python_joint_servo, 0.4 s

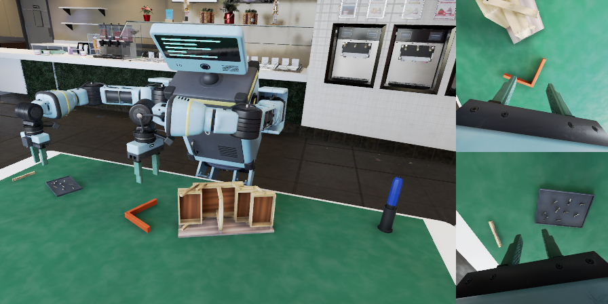R joints 126 86 -99 83 91 -87 6, 435 -627 862, -1 0 -100, 15 99 0, 40. L joints 126 0 -86 72 94 -95 -30, 527 -61 944, 1 0 -100, 98 -22 1, 61. Torso joints 356. Base. Camera 1278 437 1386, -89 -27 -38, -31 95 3
right.servo_j([2.202, 1.492, -1.727, 1.443, 1.588, -1.517, 0.107])
right.gripper.move(0.040)
left.servo_j([2.207, 0.002, -1.509, 1.256, 1.645, -1.652, -0.532])
left.gripper.move(0.061)
torso.move(0.356)
base.move(0.000, 0.000, 0.000)

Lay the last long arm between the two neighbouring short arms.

right.servo_j([2.091, 1.433, -1.730, 1.083, 1.651, -1.420, -0.173])
left.servo_j([2.207, 0.001, -1.509, 1.255, 1.645, -1.653, -0.533])
